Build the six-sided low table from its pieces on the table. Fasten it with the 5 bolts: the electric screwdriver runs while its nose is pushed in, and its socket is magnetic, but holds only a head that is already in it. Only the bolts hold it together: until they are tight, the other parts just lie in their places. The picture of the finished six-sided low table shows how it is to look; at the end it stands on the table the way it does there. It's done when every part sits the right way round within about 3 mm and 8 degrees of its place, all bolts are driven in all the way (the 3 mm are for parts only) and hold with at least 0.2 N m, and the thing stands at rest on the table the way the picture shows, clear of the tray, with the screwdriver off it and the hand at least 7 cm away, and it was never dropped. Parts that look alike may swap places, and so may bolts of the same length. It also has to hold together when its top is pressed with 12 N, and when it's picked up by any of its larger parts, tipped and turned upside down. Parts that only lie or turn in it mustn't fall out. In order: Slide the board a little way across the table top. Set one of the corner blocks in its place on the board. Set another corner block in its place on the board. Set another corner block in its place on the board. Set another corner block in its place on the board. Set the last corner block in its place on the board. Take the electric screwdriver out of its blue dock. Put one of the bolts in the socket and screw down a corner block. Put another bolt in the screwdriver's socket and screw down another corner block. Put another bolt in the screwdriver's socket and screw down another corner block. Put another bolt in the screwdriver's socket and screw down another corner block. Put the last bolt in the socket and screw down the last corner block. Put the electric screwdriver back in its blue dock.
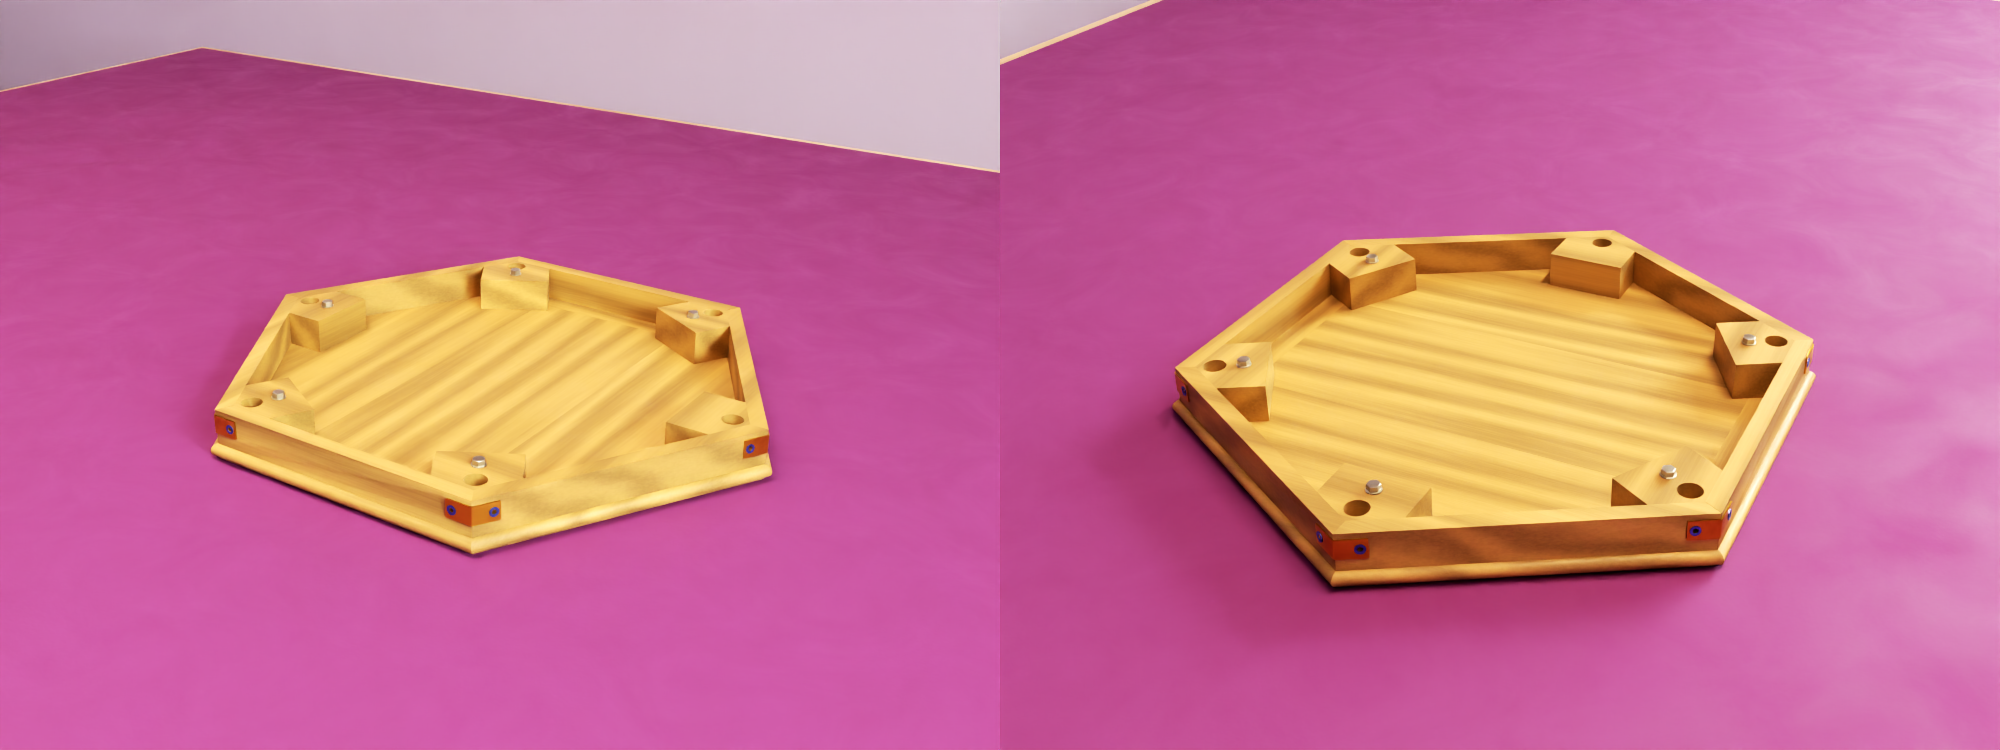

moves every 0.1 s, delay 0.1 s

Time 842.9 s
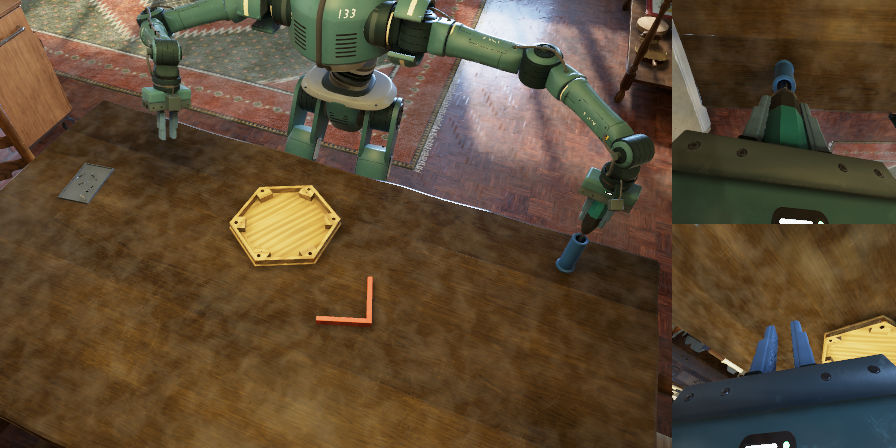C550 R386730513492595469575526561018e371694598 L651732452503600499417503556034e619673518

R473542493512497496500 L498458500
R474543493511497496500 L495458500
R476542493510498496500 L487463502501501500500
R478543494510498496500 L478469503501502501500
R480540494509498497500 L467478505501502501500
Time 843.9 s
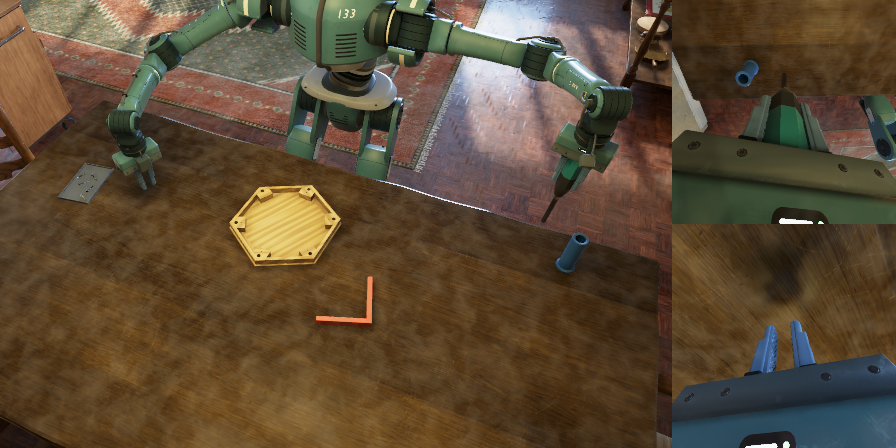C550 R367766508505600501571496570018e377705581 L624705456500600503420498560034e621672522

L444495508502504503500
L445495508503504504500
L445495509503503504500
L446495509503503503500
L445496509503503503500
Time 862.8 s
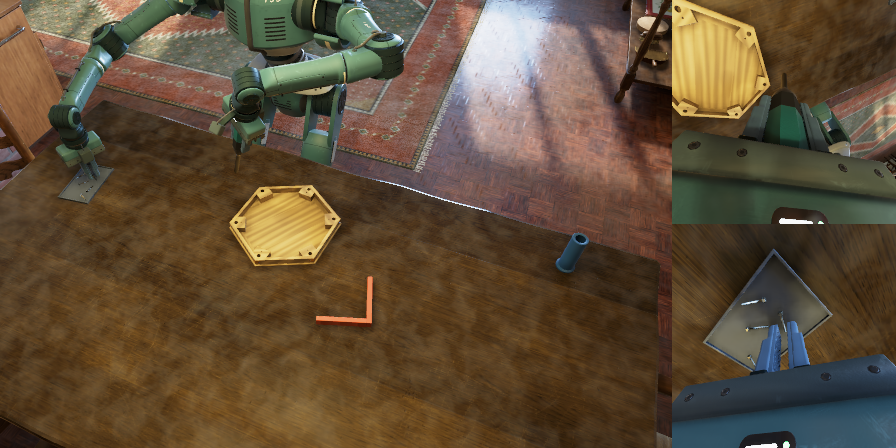C550 R319777528505600501572496569010e332709600 L443713495479595523443469576034e526658502

R498505502
R499505502
R500506501
R500505500
R500503500
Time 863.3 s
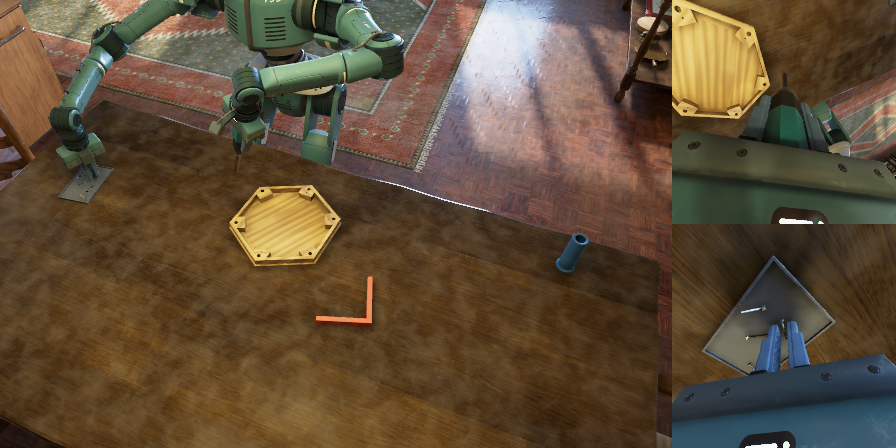C550 R318779529505600501573496568010e333710600 L443713495479595523443469576034e526658502

R500502500
R500502500500500500490
hold
hold
hold
hold
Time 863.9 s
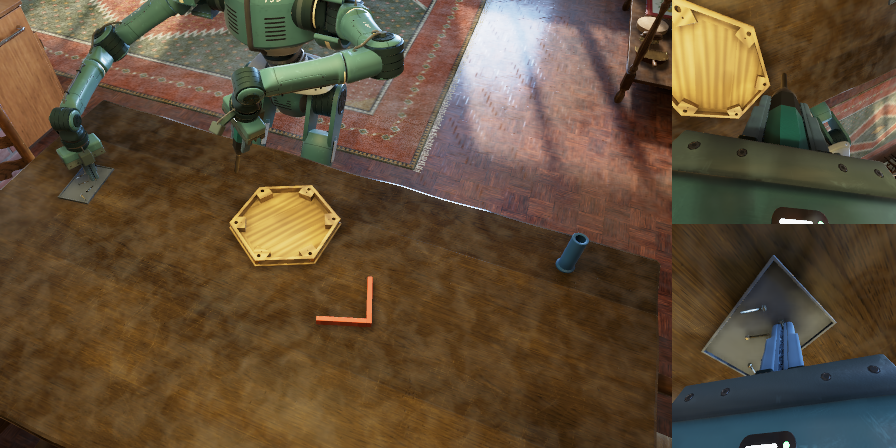C550 R318780529505600501573496568002e333710600 L443713495479595523443469576034e526658502

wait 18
R500501500
R500499500
R501494500
R501488500
R503483499499497499500 L501499500
R508481498498493498500
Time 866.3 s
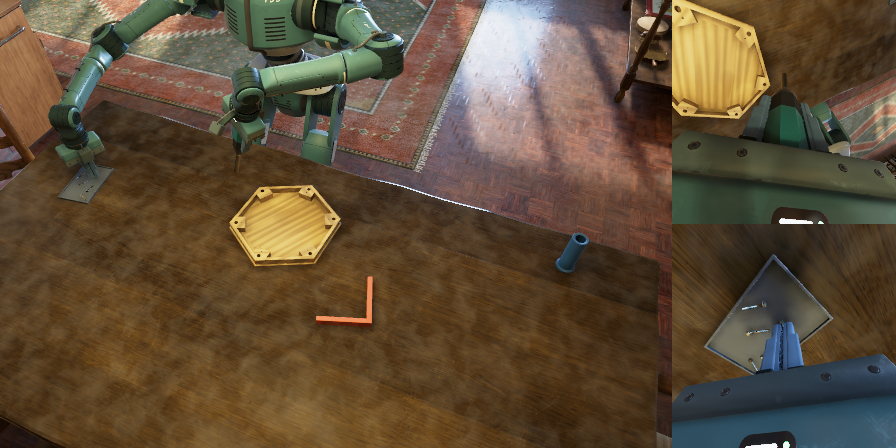C550 R318777529505600501573496568002e332709600 L443713495479595523443469576034e526658502

R515481497496487498500
R523483495494481497500
R530487494492475496500
R536490492490471495500
R538492492488468495500
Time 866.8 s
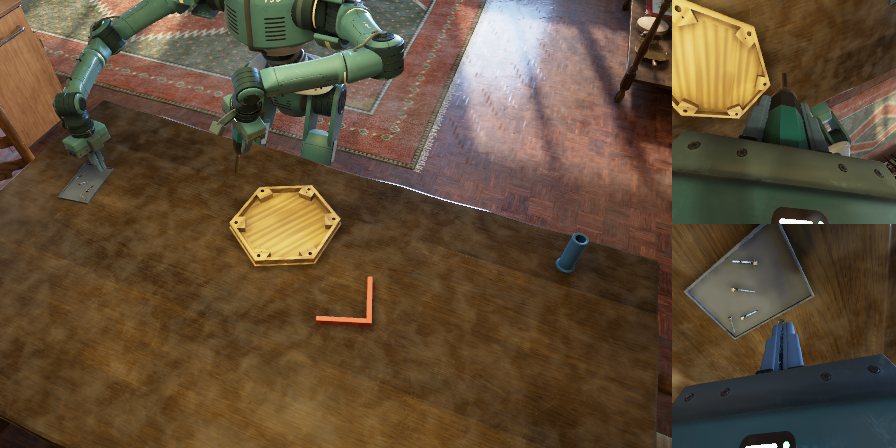C550 R327769526510599495552500585002e330707604 L443713495479595523443469576034e526658503

R540493492487467496500
R540493492486467498500
R540492491485468499500
R540492492484468500500
R541492492483469500500
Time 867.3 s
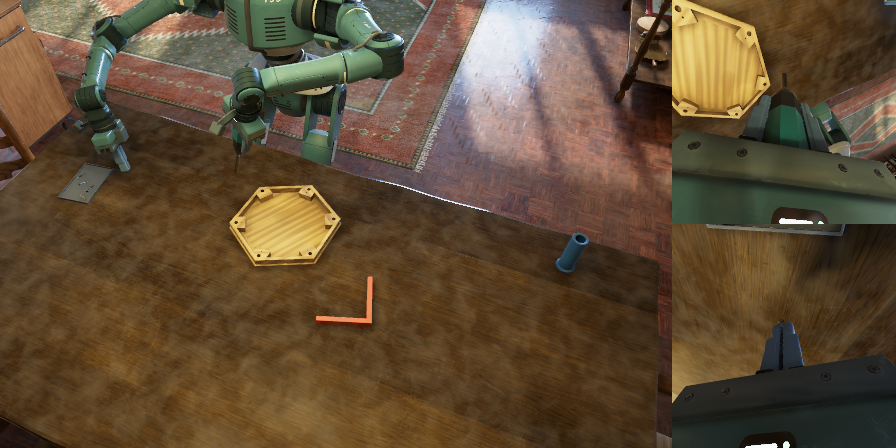C550 R350765519523595479491523597002e330708608 L443713495479595523443469576034e526658503

R540493492482469501500
R541493492481469503500
R541494493481470504500
R540494492480472505500e502504500
R540494492479472505500
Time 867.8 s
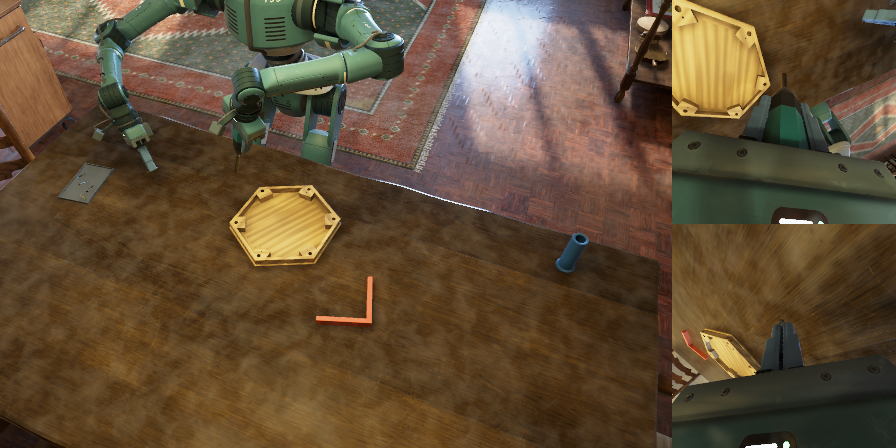C550 R372760513534587465443549566002e331711610 L443713495479595523443469576034e526658502

R539494492478473506500
R539494493477474507500
R539494492476475509500
R540494492475475509500
R540495492475477510500
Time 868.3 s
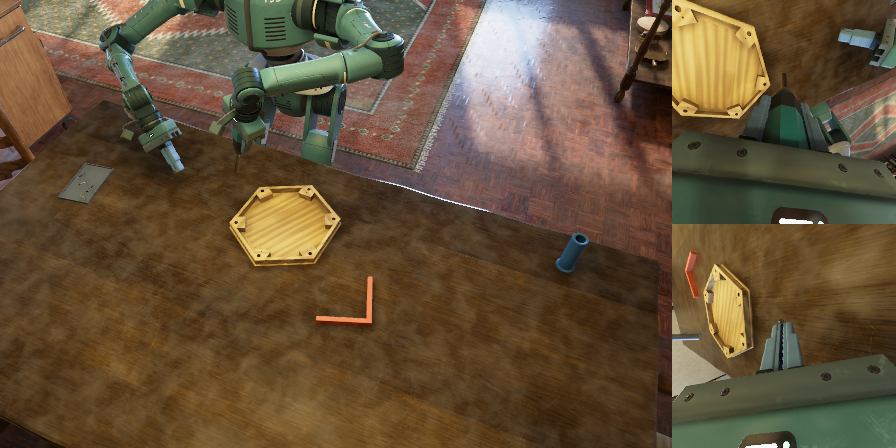C550 R394756508544575450417555509002e334715609 L443713495479595523443469576034e526658502

R540495493475478511500
R540495493474479511500
R540495492473480512500
R539495492473482512500e505501484
R536496492475484512500e502494478
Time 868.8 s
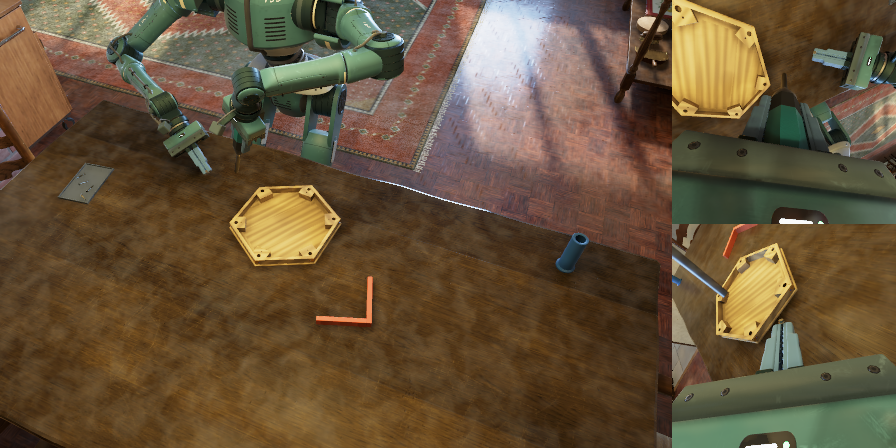C550 R413752505551560438414532460002e339721604 L443713495479595523443469576034e526658503

R533497491478486510500e503494476
R529499490483489508500e507498477
R522501490489493505500e507499480
R516502492493496503500e506499484
R510502494
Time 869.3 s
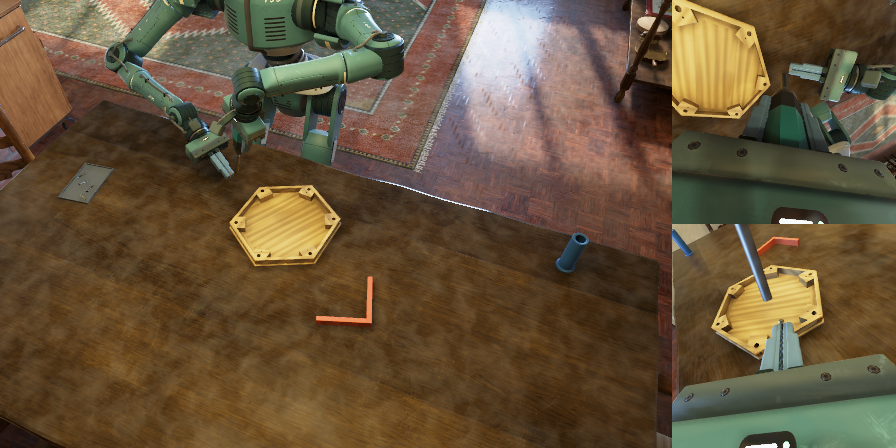C550 R431751500558545432424499435002e341719593 L443713495479595523443469576034e526658502

R504501496e502498493
hold
R500500500
hold
hold
hold
hold
R500500500
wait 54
R501498500
R503496500e499497497
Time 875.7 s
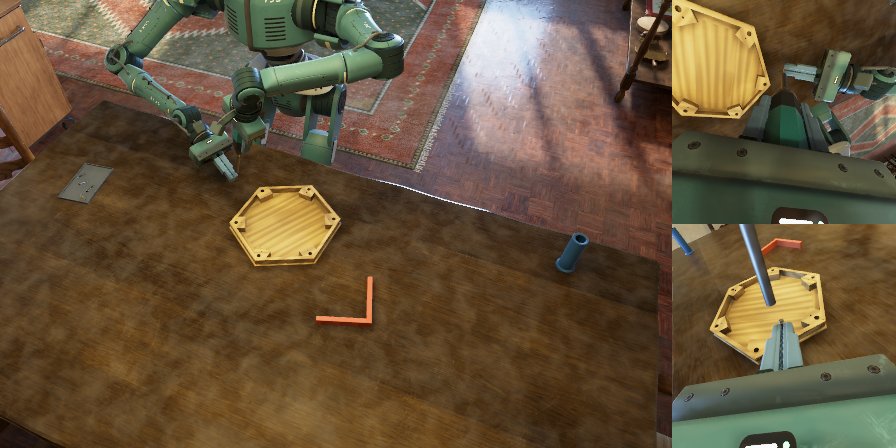C550 R433751499558544431424498435002e343719590 L443713495479595523443469576034e526658503

R504494500
R504494500e499495495
R503494499
R503495499e499494495
R502495500
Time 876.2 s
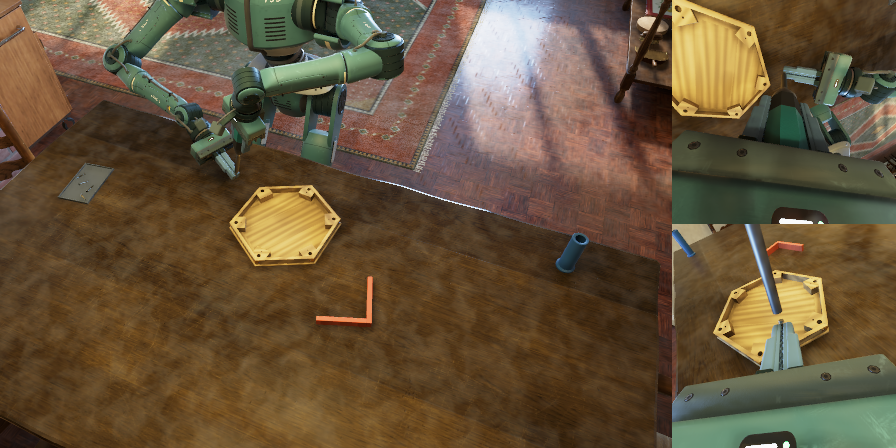C550 R435748499558544431424497435002e342717588 L443713495479595523443469576034e526658503

R501495500e498494495
R500496499
R500496499
R501496499
R501496499
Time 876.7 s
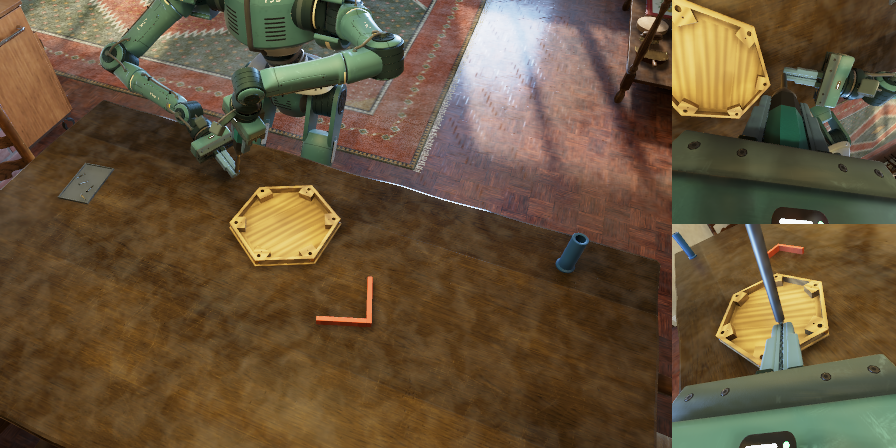C550 R435747498558544431424498435002e342715586 L443713495479595523443469576034e526658503

R501495499
R501495499
R502494499
R502494499
R502494499
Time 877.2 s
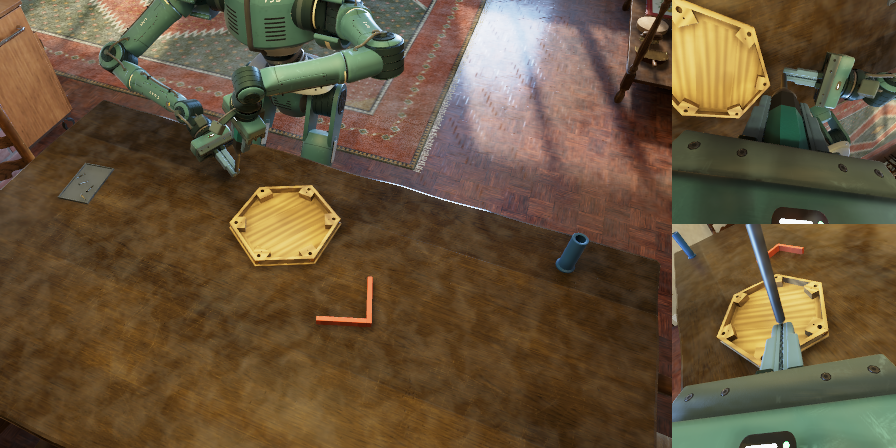C550 R436745498557545432424498435002e342714585 L443712494478595523443468576034e526658503

R502494499
R502495499
R501496499
hold
R501496499
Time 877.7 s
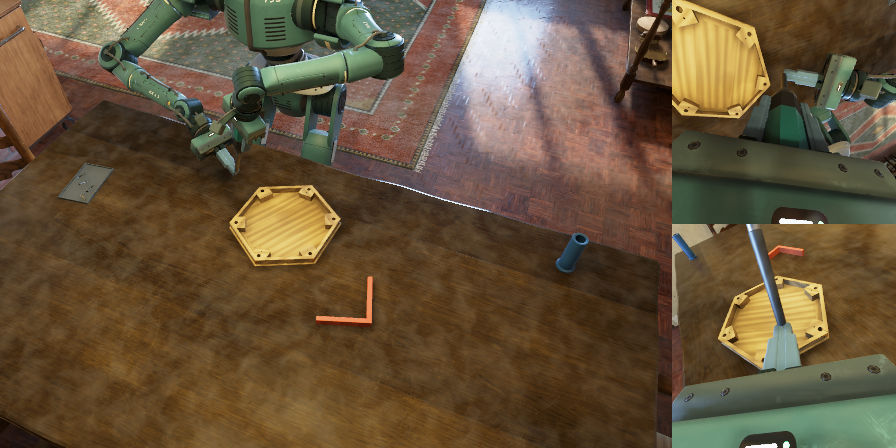C550 R436744498558545432424498435000e342713584 L443712494479595523443469576034e526658503

hold
hold
R501498500
R501500500
R500501501
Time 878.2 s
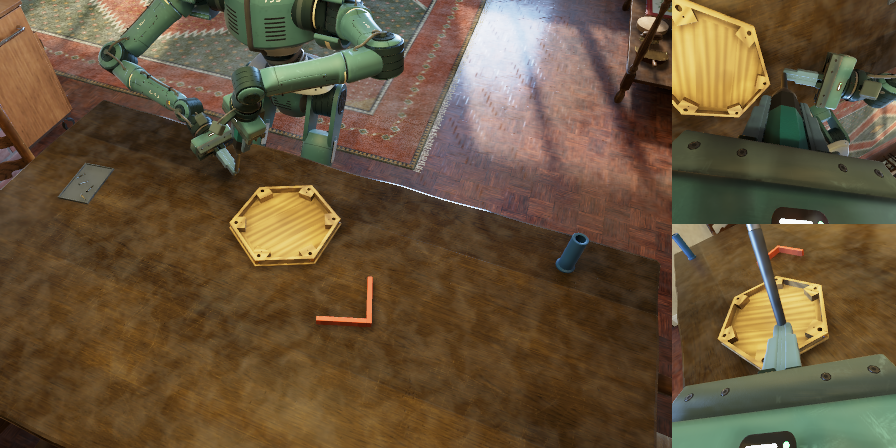C550 R436744498557545431424497435000e342713584 L443712494479595524443468576034e526658503

R500501501
hold
hold
hold
hold
hold
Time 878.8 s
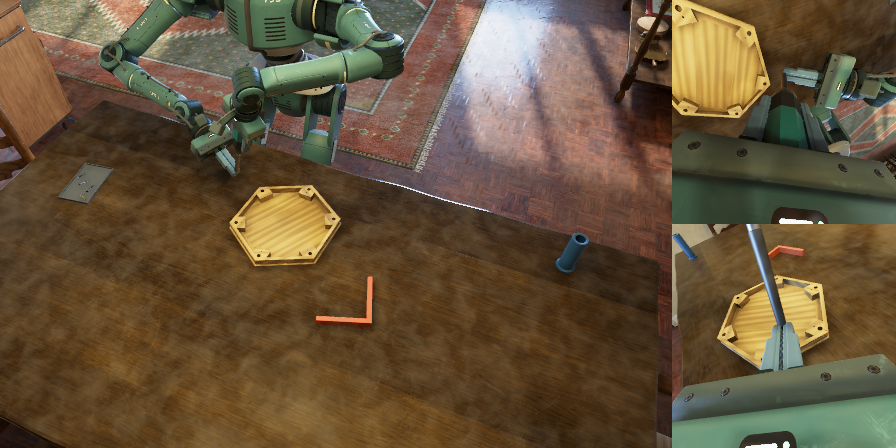C550 R436745498558545431424497435002e342714585 L443712494479595524443468576034e526658503

hold
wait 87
R501499500500500500515
hold
hold
R499500499
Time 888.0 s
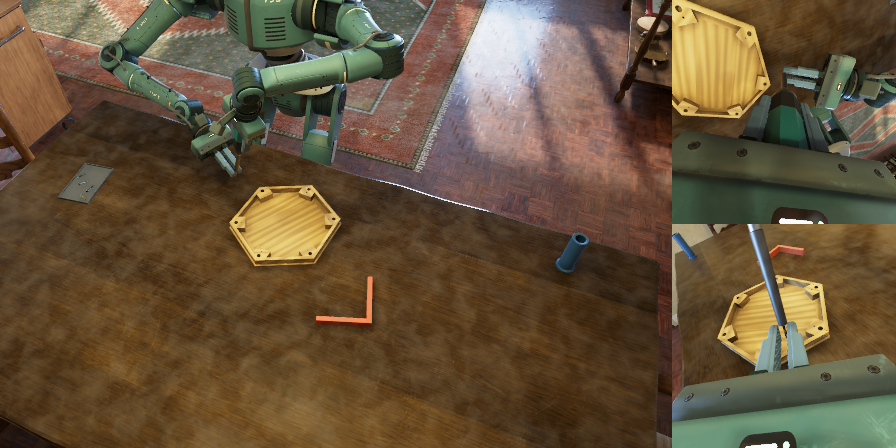C550 R436745498558545432424498435014e342714584 L443713494479595523443469576034e526658503

hold
hold
R499501502
R497501504
R495499506
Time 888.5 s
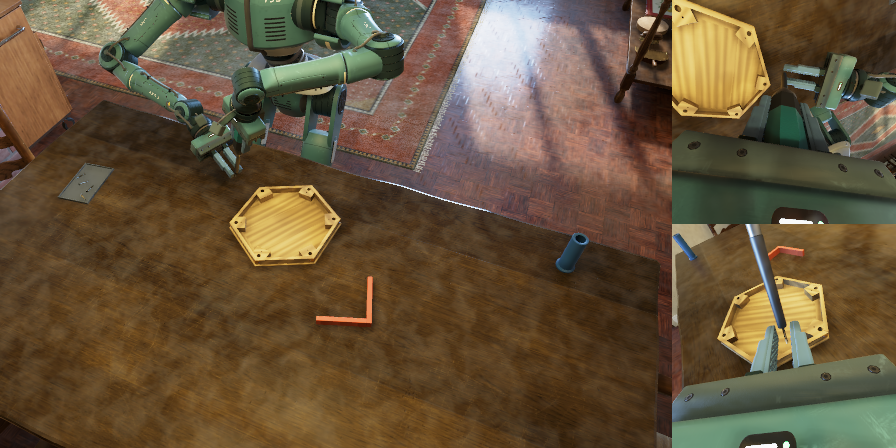C550 R436745498558544432424498435017e342714585 L443713495479595523443469576034e526658502

R493496508
R491494510 L501499499
R490494511 L503498497499500499500
R491495510 L507498493499499498500
R494496507 L514497488498497497500
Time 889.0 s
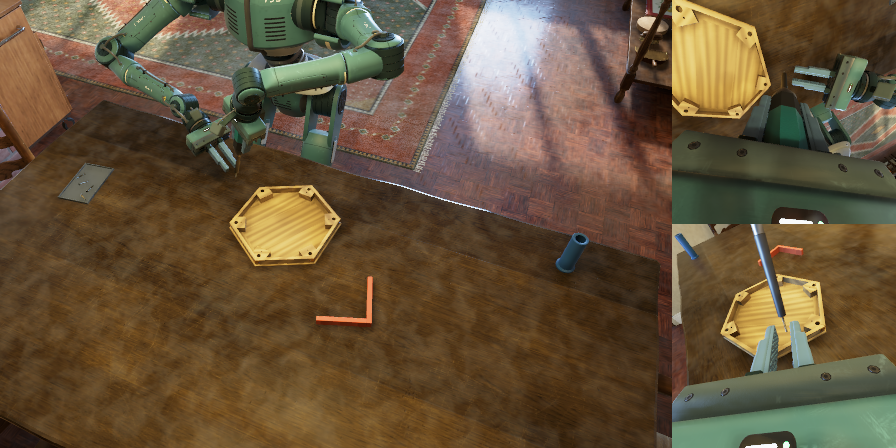C550 R432743502558545432424498435017e338711589 L443713494479595523443469576034e526658503

R499497503 L521498481497496496500
R505499497501500501500 L528499475496495495500
R512502492502501502500 L533501470495494493500
R520505486504501503500 L536502468495494492500e512496505
R526507482505502504500 L537505467494494492500
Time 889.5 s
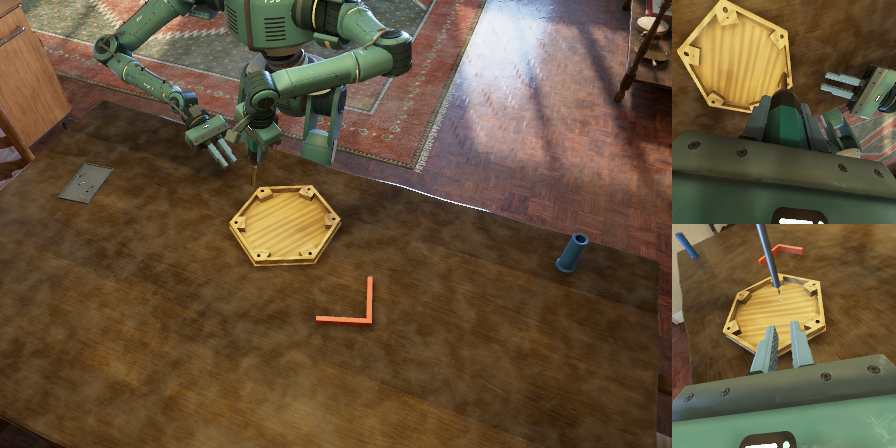C550 R432742503557546432424497435017e338711588 L453713485484597517436477573034e531657504

R531509478505502505500 L537509466494493493500
R533513477506502505500e535510465 L536512467494493493500
R534516475506502505500 L534514469494494494500
R534519475506503505500 L531516472494494494500
R533521477506503506500 L525517478496495495500
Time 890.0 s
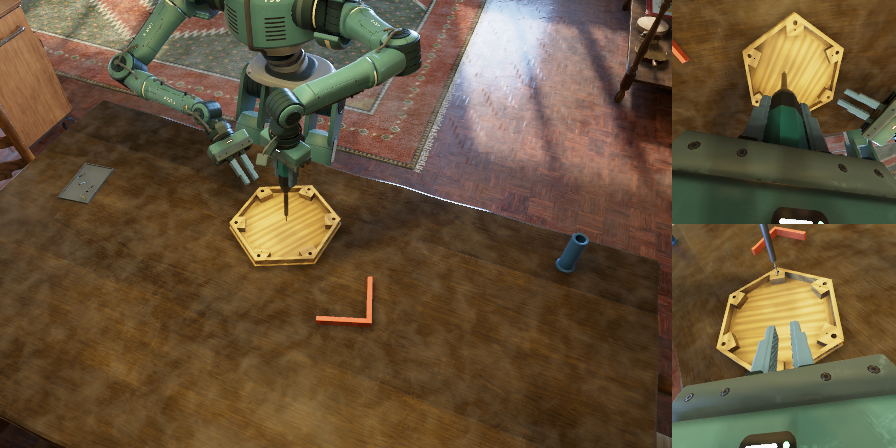C550 R449748491550557435422498437017e354715571 L474718467497600505425495566034e536658506

R532524479506502505483 L519516483497497496500e501503500
R528526481505502505500 L512515489498498498500
R524527484504502504500 L506511494498499499500
R519528488503501503500 L503508498
R512526492502501502500 L501504500
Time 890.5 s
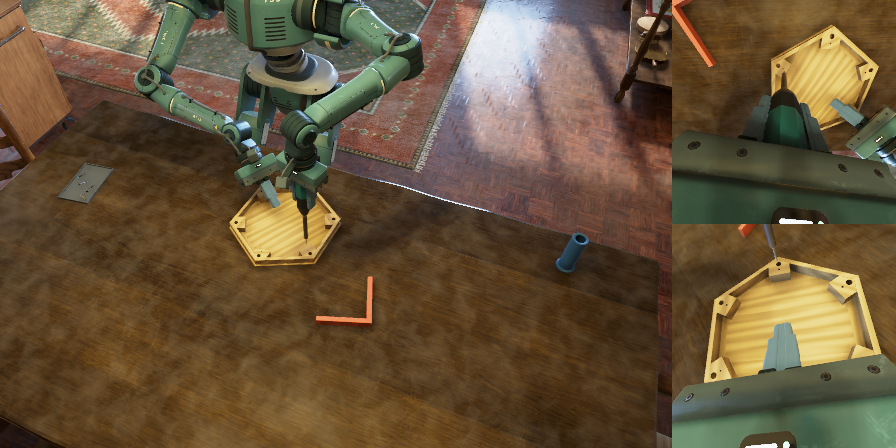C550 R463760481543567439420497440000e375716558 L482726459503600500421502562034e537661506

R506522496
R503519499
R500515500500500500500
R500511500
R500507500
